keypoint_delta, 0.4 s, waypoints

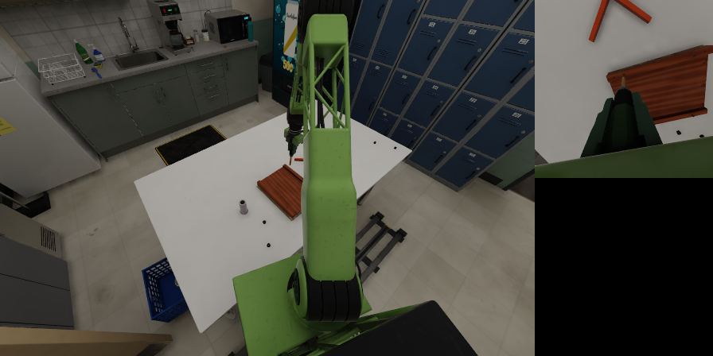R 144 766 847, 0 100 0, 62 0 -78, 27. Base. Head -19 50. Camera 964, 0 77 64, 100 0 0

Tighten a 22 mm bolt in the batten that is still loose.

R500499500517501479483501521 E501500
